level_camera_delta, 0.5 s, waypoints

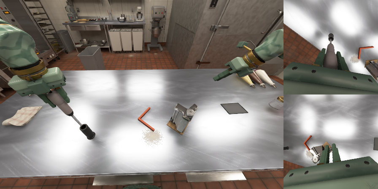R 388 278 404, -32 88 34, 92 21 34, 10. L -311 270 239, 0 100 -1, 87 0 50, 35. Base. Head 0 44. Camera 587, 0 70 72, 100 0 0

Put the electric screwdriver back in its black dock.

R500500500 L500570503500500499490 B500500500
